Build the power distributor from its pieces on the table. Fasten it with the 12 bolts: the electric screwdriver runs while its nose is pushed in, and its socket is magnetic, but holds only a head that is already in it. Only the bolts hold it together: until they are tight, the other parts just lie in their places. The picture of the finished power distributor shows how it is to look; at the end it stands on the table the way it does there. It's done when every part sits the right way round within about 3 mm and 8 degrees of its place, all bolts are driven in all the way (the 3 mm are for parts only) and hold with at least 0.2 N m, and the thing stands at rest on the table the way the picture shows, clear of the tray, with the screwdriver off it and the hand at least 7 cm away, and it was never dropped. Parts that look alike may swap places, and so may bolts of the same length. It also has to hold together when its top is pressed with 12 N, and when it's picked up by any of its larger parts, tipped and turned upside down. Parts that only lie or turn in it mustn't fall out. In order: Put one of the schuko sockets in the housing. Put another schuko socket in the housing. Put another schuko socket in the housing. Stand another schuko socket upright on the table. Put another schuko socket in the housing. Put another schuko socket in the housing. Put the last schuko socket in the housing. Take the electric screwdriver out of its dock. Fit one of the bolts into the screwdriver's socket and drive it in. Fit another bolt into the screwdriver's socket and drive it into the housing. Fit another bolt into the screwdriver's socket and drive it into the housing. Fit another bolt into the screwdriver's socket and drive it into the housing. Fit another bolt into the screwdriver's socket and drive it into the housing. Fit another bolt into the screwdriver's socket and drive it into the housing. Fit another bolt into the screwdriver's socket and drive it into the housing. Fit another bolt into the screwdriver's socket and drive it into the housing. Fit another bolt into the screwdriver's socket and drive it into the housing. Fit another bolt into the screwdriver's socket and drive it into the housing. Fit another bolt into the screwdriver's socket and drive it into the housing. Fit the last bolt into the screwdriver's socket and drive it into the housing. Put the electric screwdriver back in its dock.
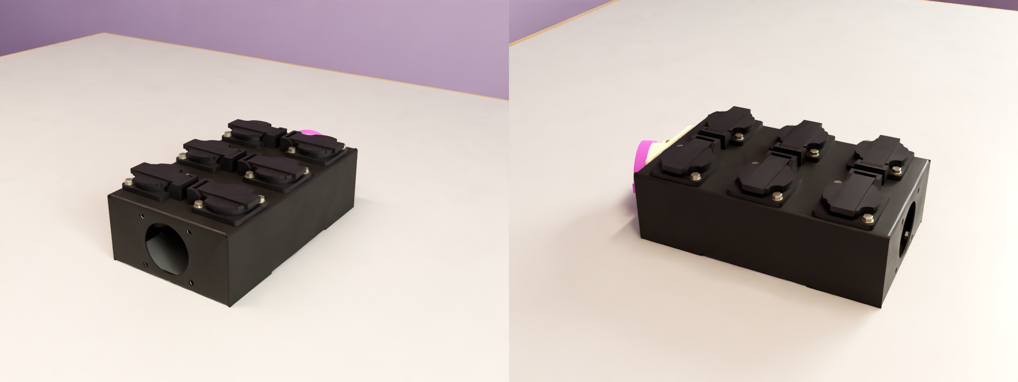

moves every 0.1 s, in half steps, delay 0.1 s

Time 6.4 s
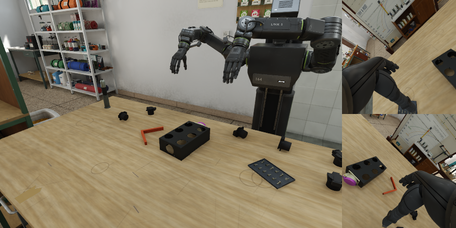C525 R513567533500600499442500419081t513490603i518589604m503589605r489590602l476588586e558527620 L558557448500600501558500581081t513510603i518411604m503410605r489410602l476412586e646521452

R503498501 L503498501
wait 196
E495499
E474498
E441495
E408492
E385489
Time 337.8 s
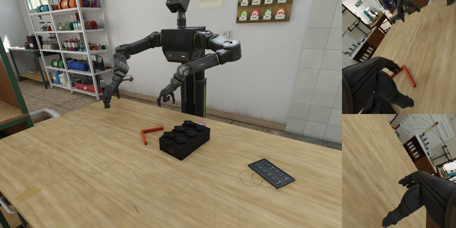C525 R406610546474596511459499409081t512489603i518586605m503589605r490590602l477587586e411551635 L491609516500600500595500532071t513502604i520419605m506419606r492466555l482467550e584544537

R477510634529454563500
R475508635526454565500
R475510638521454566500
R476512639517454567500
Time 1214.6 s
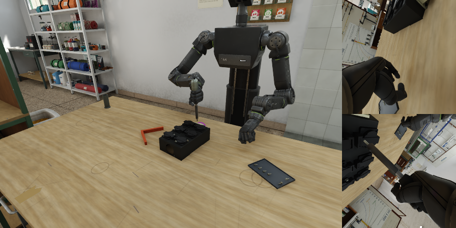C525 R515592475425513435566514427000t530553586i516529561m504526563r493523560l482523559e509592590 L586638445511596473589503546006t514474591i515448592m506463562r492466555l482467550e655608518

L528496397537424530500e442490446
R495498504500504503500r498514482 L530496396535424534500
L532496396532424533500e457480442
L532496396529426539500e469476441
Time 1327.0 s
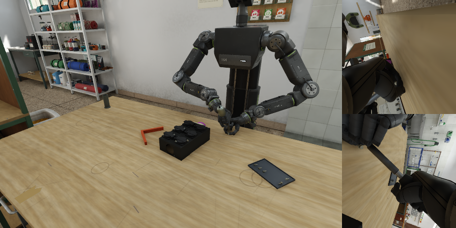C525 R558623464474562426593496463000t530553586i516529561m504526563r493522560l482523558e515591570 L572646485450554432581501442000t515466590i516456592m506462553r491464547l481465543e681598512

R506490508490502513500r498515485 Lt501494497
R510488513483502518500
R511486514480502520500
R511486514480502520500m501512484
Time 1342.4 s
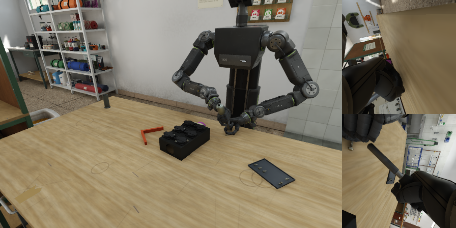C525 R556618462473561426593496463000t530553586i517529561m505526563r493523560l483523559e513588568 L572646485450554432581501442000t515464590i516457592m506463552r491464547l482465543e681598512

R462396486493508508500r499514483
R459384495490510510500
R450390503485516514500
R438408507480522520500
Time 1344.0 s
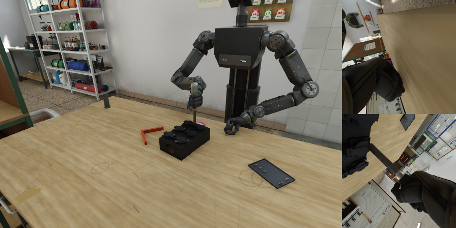C525 R515592461423510437564516425000t530553586i516529561m505526563r493523560l482523558e513592577 L572646485450554432581501442000t515464590i516457592m506463552r491464547l482465543e681598512

Rm500512483
hold
hold
hold
Rr498515484
hold
hold
hold
hold
hold
hold
hold
Rr498515485
Rm500512484
hold
hold
hold
hold
hold
Rl499512479
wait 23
R490486510
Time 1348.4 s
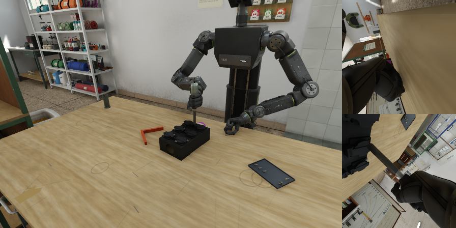C525 R514592461423510437563516424000t530553586i516529561m505526563r493522560l482523559e513592577 L572646485450554432581501442000t515464590i516457592m506463552r491464547l482465543e681598512

R474472522
R447462539r498515485
R423464554
R406476568
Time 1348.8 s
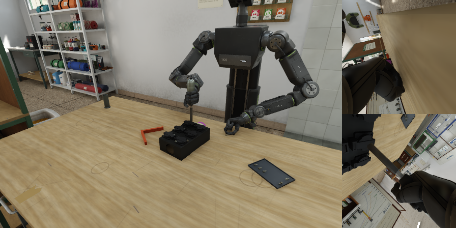C525 R507587466423510437564516424000t530553586i516529561m505526563r493522560l482523559e507588582 L572646485450554432581501442000t515464590i516457592m506463552r491464547l482465543e681598512

R396488575
R396502575
R399516572
R417528562
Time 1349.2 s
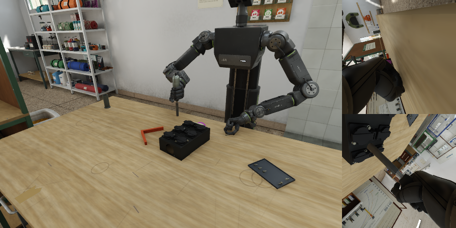C525 R490587479423510437564516425000t530553586i516529561m505526563r493522560l482523559e499582596 L572646485450554432581501442000t515464590i516457592m506463552r491464547l482465543e681598512

R436532548
R461526529
Ri501507484
hold
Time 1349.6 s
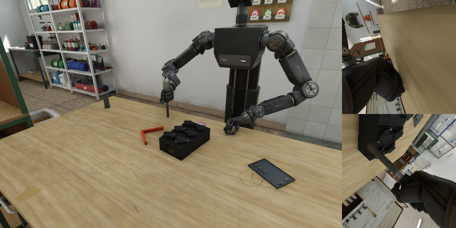C525 R481592485423510437564516425000t530553586i516529561m505526563r493522560l482523559e498580603 L572646485450554432581501442000t515464590i516457592m506463552r491464547l482465543e681598512

hold
hold
R502498503
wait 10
Rr499515485
Ri500508485
hold
Rm499512484
hold
L501496502t501492496i501507496m500500501
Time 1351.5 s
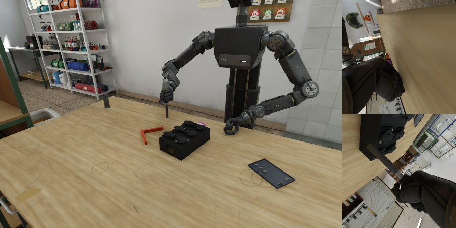C525 R481592485423510437563516424000t530553586i516529561m504526563r493522560l482523559e498580604 L572646485450554432581501442000t515464590i516457592m506463552r491464547l482465543e681598512

L505484506t502486491i503513490r500501501l500501501
Rm500512484r498515484 L508470511t503483488i503516487r500501500
L510458513502500499500i502515488r500500499l501500500
L507456510506500495500t504483488i503516487r500499499l500500499
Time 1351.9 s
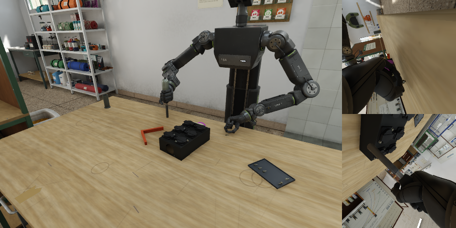C525 R481592485423510437563516424000t530553586i516529561m504526563r493522560l482523559e498581604 L573642486451554432581501442000t514463590i516458592m506463553r491465547l482466544e683597513

L497458500521500484500t503487491i502512490m500500501r500500501l500500501
L487462490540500473500t502499497i501501497m499500505r500502505l500500503
L478466481554500462500t501508501i499493500m499501507l501502506
L475472476565500454500t500509501i498491501m500501507r500501506l500501503e429458378
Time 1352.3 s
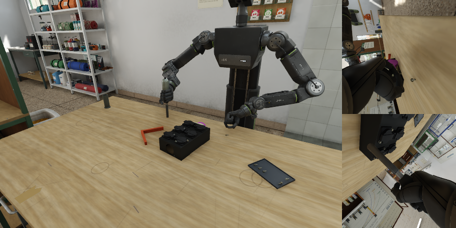C525 R481592485423510437563516424000t530553586i516529561m504526563r493522560l482523559e498581604 L571637485459571443581501442000t514464589i517456591m505463558r492466551l482466546e680592500

L474472475569500449500i498492501
L473472473571502448500t500504500m500500502r500500502l500500501
L473470473572502449500i500499500r500500502
Rr497515485 L473472473570502453500r500500501
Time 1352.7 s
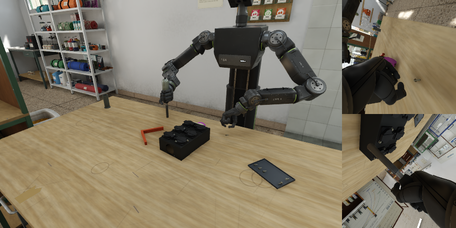C525 R481592485423510437563516424000t530553586i516529561m504526563r493522560l482523559e498581604 L567633481487597482582500442004t514472590i515448592m505464562r492466555l482467548e666586484

L478488481552500466500l500500501
Rm500512484 L486508488532500479500l500500501
L495516496
L500512500505500496500
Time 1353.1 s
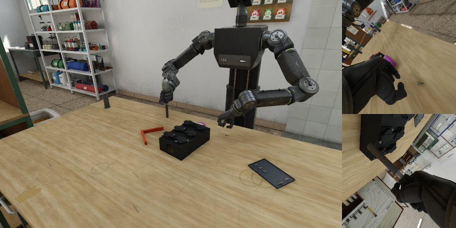C525 R481592485423510437563516424000t530553586i516529561m505526563r492522560l482523559e498581604 L565634480500600500581500442004t515472590i515449592m505464562r492466555l482467549e655585480

hold
Rr499515485
hold
hold
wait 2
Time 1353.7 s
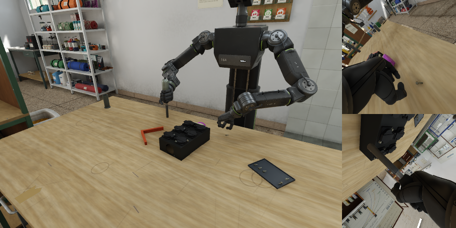C525 R481592485423510437563516424000t530553586i517529561m505526563r493522560l482523559e498581604 L565635480500600501581500442004t515472590i515449592m505464562r492466555l482467549e655586480

Ri501507484
hold
hold
hold
hold
hold
hold
hold
hold
hold
Rr498515484
hold
hold
hold
hold
Ri500508485
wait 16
Rr497515485
hold
hold
Rr498515485
hold
hold
hold
hold
Rr499515485
hold
Ri501507484
hold
hold
hold
hold
hold
hold
Rr498515484
hold
hold
hold
hold
hold
hold
hold
Ri500508485
hold
hold
hold
hold
hold
Rr498515485
hold
hold
hold
hold
hold
hold
L501500502500506500500
L504504505502516499500
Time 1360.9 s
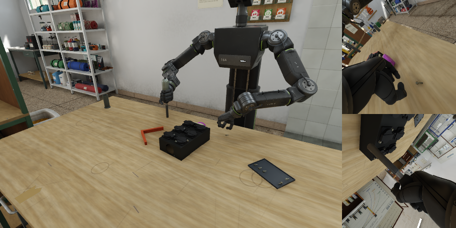C525 R481592485423510437563516424000t530553586i516529561m505526563r493522560l482523559e498581604 L565635480500600501581500441004t515472590i515449592m505464562r492466555l482467549e655586480

L503510508503532498500
L506516511505548496500e458490487
L506520511504558495500e448478477
L506522511504562495500e439468471
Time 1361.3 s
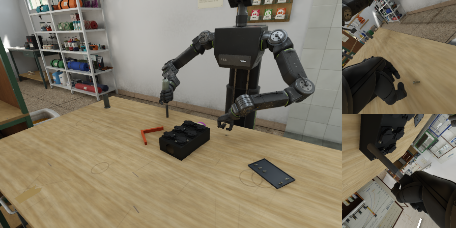C525 R481592485423510437563516424000t530553586i516529561m505526563r493522560l482523559e498581604 L566637481502600503565501424004t515472590i515449592m505464562r492466555l482467549e649584478

L504520509504558495500e439466471
L504514509504546495500e446468478
L505510506502532496500
L502506503e474482489
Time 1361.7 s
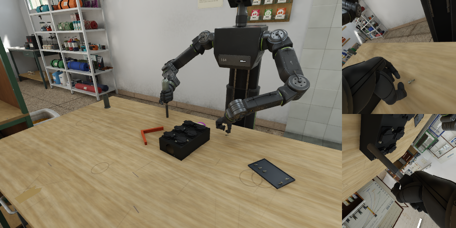C525 R481592485423510437563516424000t530553586i516529561m505526563r493522560l482523559e498580604 L566641483506600504539501408004t515472590i515449592m505464562r492466555l482467549e641579474

hold
L501502502e490484490
Rl498511479
hold
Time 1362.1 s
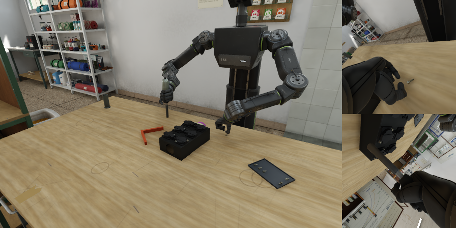C525 R481592485423510437563516424000t530553586i516529561m505526563r493522560l482523559e498580604 L566641483507600503538501407004t515472590i515449592m505464562r492466555l482467549e639577472

hold
hold
Ri501507484m501512484
hold
Rl499512478
Rm500512484
hold
hold
hold
Rl499512478
Rm499512484
hold
hold
hold
Ri500508484
hold
hold
hold
hold
hold
hold
Rm500512484
hold
hold
hold
hold
hold
hold
Rr498515484
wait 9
L504500502
Rl500512479 L507504502e499494496
L510508503
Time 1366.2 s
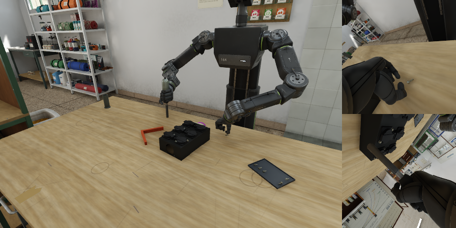C525 R481592485423510437563516424000t530553586i516529561m505526563r493522560l483523559e498580604 L566642483507600503538501407004t515472590i515449592m505464562r492466555l482467549e639577472

Rr498515485 L511508504e502490493
Ri501508485 L511510504
L511510504
Rl499512478 L509510506
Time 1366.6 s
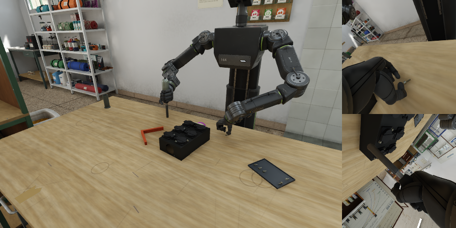C525 R481592485423510437563516424000t530553586i517529561m505526563r493522560l483523559e498580604 L568644483507600503538501407004t515472590i515449592m505464562r492466555l482467549e640576471

L511510504
L511510504
L511510504
L508510504
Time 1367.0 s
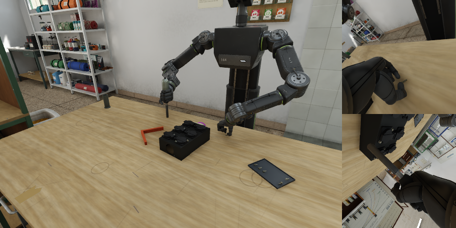C525 R481592485423510437563516424000t530553586i517529561m505526563r493522560l483523559e498580604 L569645484507600503538501407004t515472590i515449592m505464562r492466555l482467549e641576472

Rl499512479 L505510504
Rl498511479 L502510503
L501508502
L501508502
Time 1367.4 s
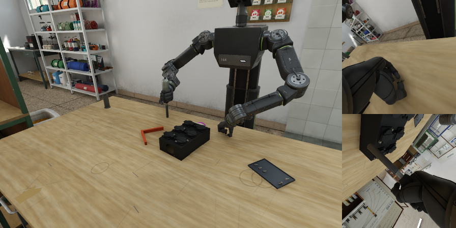C525 R481592485423510437563516424000t530553586i517529561m505526563r493522560l482523559e498580604 L570647484507600503538501407004t515472590i515449592m505464562r492466555l482467549e641577472

Ri500508485 L502506499
L503508500
L501508502
L501498502
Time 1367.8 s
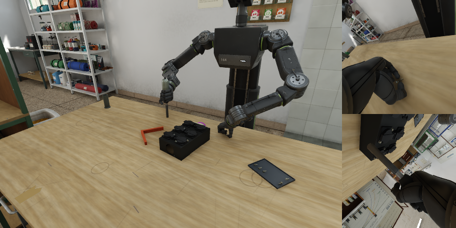C525 R481592485423510437563516424000t530553586i516529561m505526563r493522560l482523558e498580604 L570648484507600503538501407004t515473590i515449591m505464562r492466555l482467549e640578473

hold
Lt500500501
hold
Rr499515485
Rl499512479 Li499500500
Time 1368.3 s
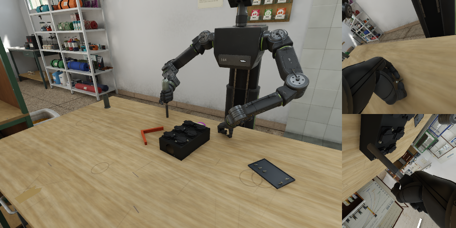C525 R481592485423510437563516424000t530553586i516529561m505526563r492522560l482523559e498581604 L570648484507600503538501407003t515472591i515449592m505464562r492466555l482467549e641578473

hold
hold
hold
hold
hold
hold
hold
Rr498515484
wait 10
Rr497515485
Lt500499500i500501500
Ri501507484 Lt500497499i500503499
L503500500t500495498i501505498m500500498r500500497l501500498
Rm501512484 Lt501495498i501505498m500500497
Lt501496498i501504498
Rr499515485 L501500502t500497499m500500497r500500498l500500498
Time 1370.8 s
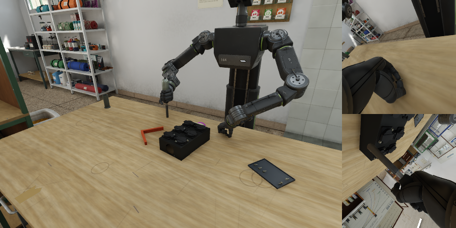C525 R481592485423510437563516424000t530553586i517529561m505526563r492522560l482523559e498580604 L570648484507600503538501407000t515467589i516454590m505464559r492466553l482467548e641578473

Rm500512484 Li500502499r500500498
L501502502i500502500m500500497r500500498l500500498
Lt500499500i500501500r500500498l500499498
Lt500500501i500500501m500500498
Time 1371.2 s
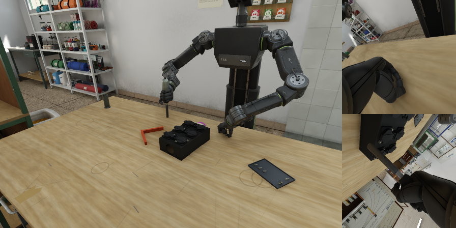C525 R481592485423510437563516424000t530553586i517529561m505526563r493522560l482523559e498580604 L570648484507600503538501407000t515467589i516454590m505464556r492466551l482467545e640578473

Lt500498500i500502500m500499499r500499499
Rm499512484 L501500502m500499498r500499499l500499499
Lt500497499i500503499r500499498
Lt500496499l500499499
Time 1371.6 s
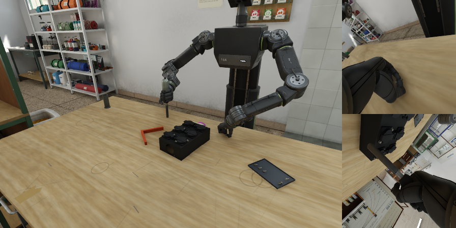C525 R481592485423510437563516424000t530553586i517529561m505526563r493522560l482523559e498581604 L570648484507600503538501407000t515467589i516455590m505463554r492465549l482465544e640578473

Lm500500499
Lr500499499l500500499
Ri500508485 Li500503499
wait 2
Li501503499
Le506548535
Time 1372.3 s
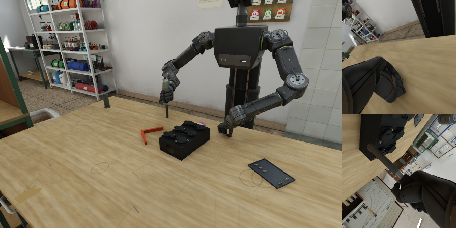C525 R481592485423510437563516424000t530553586i516529561m504526563r493522560l482523559e498580604 L570648484507600503538501407000t515466589i516455590m505463553r492464547l482465543e640578473

hold
Rr498515484 Li500504498
hold
Rm500512484 L504500502i500503499
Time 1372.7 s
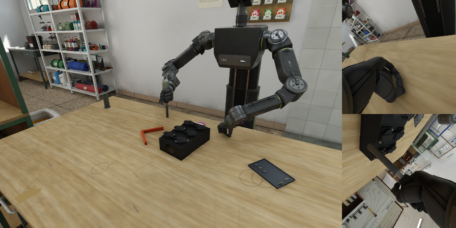C525 R481592485423510437563516424000t530553586i516529561m504526563r493522560l482523559e498581604 L569648484506600503538501407000t515466589i516455591m505463553r492464547l482465543e641584477

L503498500t501497499
L503494500t501498499l500500501e498488491
L503490500i501502499m500500501r500500501
L500482500m500500502e497478482
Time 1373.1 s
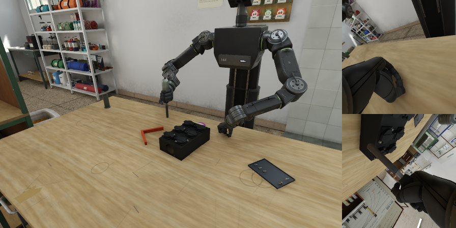C525 R481592485423510437563516424000t530553586i516529561m505526563r493522560l482523559e498581604 L569647484507600503538501407000t515466589i516455591m505463553r492464548l481465543e642582476

L493474498i500502499l501501501e490472480
L487470492t500498500m500500502r500501501l501501501
L482468493e478470481
L484472495r500500501l500500501
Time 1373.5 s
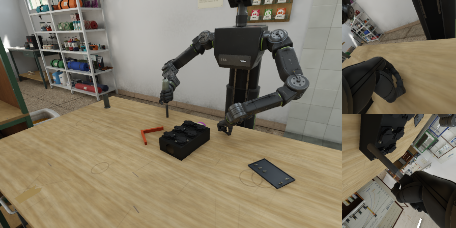C525 R481592485423510437563516424000t530553586i516529561m505526563r493522560l482523559e498580604 L568644483507600503538500407000t515466590i516455591m505463555r492465549l482466544e640578473

L490482497t500498499
Lm500500501
Lr500500501
hold
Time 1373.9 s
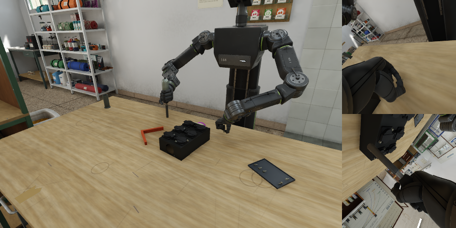C525 R481592485423510437563516424000t530553586i517529561m505526563r493522560l482523559e498580604 L566641483507600503538501407000t515466590i516455591m505463556r492465550l482466545e639576472

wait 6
Rr497515485
hold
hold
Rr498515485l499512478
hold
hold
hold
hold
Rr499515485
Ri501507484
hold
hold
hold
hold
Rl499512479
hold
Li501503498
hold
hold
hold
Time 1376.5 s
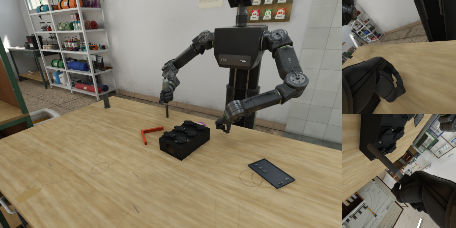C525 R481592485423510437563516424000t530553586i517529561m505526563r493522560l483523559e498580604 L566641483507600503538501407000t515466590i516455591m505463557r492465550l482466545e639576472

hold
hold
hold
hold
Ri500508485r498515484
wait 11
Lt500499500
hold
hold
